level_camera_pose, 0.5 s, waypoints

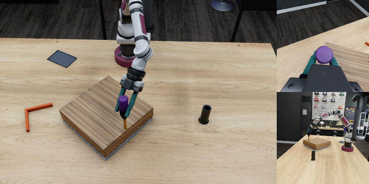R -71 853 671, -34 78 -52, -84 -1 54, 36. Camera 1080, -1 74 67, 100 1 0
R482713418466578448416499554036

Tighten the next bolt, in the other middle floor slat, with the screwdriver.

R482714418466578448416500554001
